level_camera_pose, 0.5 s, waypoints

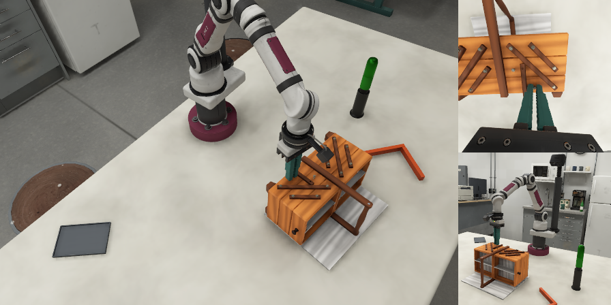R 116 749 527, 0 100 0, -82 0 -58, 6. Camera 921, -5 78 63, 100 6 0
R529687382500600500418500442006

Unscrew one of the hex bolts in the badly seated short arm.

R529687382500600500418500442005
